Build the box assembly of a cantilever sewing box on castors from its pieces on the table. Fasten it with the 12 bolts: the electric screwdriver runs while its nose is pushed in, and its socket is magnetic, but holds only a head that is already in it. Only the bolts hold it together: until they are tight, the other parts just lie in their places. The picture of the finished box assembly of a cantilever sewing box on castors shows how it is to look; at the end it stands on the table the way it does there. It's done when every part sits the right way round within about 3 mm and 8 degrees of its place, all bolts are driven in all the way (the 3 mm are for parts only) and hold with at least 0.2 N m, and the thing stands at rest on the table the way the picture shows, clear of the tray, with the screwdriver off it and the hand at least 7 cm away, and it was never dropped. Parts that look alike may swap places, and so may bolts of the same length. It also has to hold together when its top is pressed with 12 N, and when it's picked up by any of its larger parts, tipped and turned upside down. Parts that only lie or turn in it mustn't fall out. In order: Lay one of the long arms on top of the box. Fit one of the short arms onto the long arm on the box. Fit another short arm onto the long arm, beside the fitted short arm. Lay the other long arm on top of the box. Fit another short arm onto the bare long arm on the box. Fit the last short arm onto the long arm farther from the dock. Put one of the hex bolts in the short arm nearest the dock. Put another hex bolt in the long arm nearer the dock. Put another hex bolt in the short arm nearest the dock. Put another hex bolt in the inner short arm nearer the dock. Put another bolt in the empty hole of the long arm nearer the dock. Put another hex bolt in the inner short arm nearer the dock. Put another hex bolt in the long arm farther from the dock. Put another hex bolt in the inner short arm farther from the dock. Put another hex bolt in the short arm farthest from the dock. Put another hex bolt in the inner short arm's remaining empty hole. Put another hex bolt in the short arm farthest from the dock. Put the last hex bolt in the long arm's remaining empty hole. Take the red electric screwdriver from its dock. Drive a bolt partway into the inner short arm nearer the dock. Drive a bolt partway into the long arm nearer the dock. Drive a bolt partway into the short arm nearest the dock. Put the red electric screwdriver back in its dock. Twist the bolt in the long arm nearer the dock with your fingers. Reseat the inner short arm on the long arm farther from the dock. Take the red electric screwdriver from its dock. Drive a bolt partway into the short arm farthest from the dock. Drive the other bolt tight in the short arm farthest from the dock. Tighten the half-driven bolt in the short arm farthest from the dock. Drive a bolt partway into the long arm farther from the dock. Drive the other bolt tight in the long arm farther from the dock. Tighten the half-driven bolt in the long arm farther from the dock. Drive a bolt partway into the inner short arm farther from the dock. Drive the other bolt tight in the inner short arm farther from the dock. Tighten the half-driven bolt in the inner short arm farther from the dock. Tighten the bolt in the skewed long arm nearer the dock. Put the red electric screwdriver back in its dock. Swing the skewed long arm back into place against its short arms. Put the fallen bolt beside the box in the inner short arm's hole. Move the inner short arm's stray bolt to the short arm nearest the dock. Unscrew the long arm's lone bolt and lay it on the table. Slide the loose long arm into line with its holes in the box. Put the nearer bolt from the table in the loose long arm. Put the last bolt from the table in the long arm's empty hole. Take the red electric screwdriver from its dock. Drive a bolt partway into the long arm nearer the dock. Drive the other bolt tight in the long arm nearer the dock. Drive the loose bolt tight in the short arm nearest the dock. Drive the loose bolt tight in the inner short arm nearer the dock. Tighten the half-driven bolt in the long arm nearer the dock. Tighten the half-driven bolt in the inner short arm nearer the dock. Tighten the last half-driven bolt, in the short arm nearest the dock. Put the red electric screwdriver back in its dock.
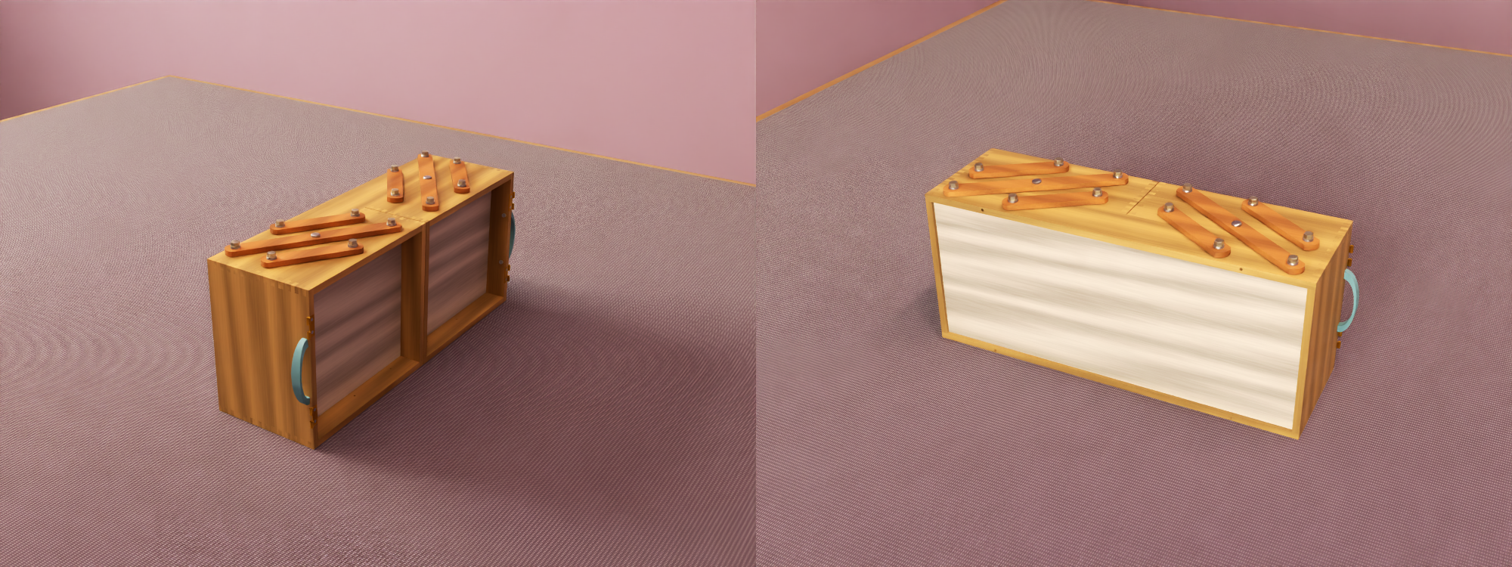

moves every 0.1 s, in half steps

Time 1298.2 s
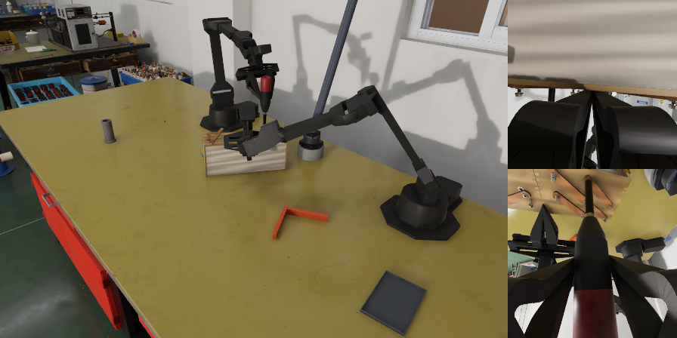C530 R511605540529572437589504546035 L498639531497540592400497498000

hold
hold
hold
hold
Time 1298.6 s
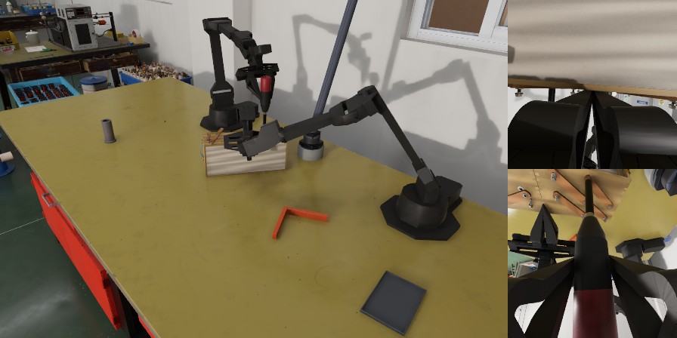C530 R511605540529572437589504546035 L498639531497540592400497498000

hold
hold
hold
hold
